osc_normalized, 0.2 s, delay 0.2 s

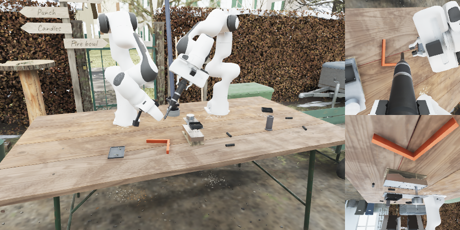R 501 -243 183, -16 62 -77, -97 -26 0, 12. L 471 -97 335, 14 -53 -84, -22 -84 50, 33. Camera 1521 -467 575, -90 27 -34, 29 96 0

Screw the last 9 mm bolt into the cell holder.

[-0.130, -0.202, 0.008, -0.326, -0.085, -0.004, 0.71, 0.048, 0.137, 0.023, 0.266, 0.067, 0.001, 0.42]
